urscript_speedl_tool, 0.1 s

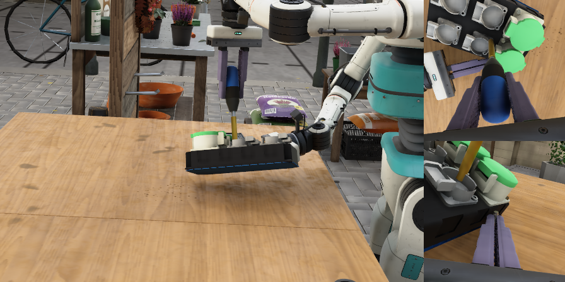R 82 550 1731, -91 22 -36, -37 -1 93, 3. L 69 367 1726, 0 100 -4, -95 -1 -31, 36. Base. Camera 1363, 2 27 96, 100 -6 0

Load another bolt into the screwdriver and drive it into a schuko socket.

speedl(in_tool([0.000, 0.000, 0.000, 0.00, 0.00, 0.00]), a=5) # right
rq_move(255) # right
speedl(in_tool([0.000, 0.000, 0.000, 0.00, 0.00, 0.00]), a=5) # left
rq_move(254) # left
set_base([0.000, 0.000, 0.00])
